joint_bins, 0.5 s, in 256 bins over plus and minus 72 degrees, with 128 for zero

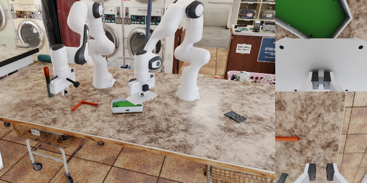R joints 1 12 3 124 -1 44 -84, 620 -321 202, 0 0 -100, 100 -2 0, 17. L joints 17 1 20 150 -2 29 -84, 406 96 145, 0 1 -100, -84 54 0, 7. Camera 1658 477 808, -85 -28 -44, -31 95 0

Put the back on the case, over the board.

128 128 128 128 128 128 128 53 136 141 136 111 117 133 102 1
